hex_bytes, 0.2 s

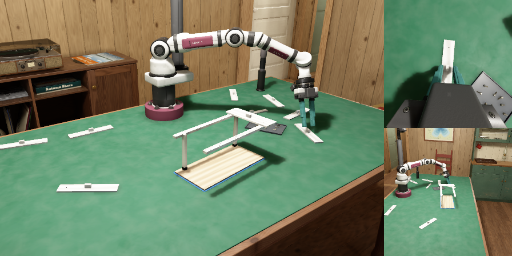R 453 530 1216, 7 90 -43, -98 0 -17, 24. Camera 570, 0 41 91, 100 0 0

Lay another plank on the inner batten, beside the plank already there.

7D280085F800800800B37
